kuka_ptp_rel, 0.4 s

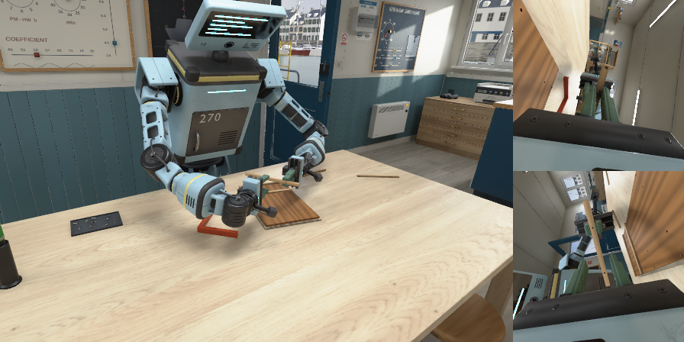R joints 77 19 -58 52 -39 94 -9, 496 -49 891, -50 86 0, -1 -1 -100, 40. L joints 58 42 -64 106 8 7 -51, 508 34 889, 50 -87 0, 0 0 100, 11. Torso joints 419. Base. Camera 1265 -634 1321, -76 54 -37, 57 82 3

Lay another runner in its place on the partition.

R: PTP_REL {A1 -1.31, A2 -0.04, A3 -0.13, A4 3.74, A5 -0.36, A6 -3.10, A7 0.85}
L: GRIP(0.0)
